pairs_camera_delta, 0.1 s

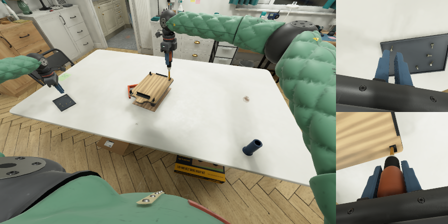R 7 -319 763, 2 66 76, 49 -67 57, 34. L -732 -146 835, -1 65 76, 49 67 -56, 11. Camera 601, 0 -65 -76

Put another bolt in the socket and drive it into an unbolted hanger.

R: position x=+0 y=-1 z=-1 grip=-34 | L: position x=+0 y=+0 z=+0
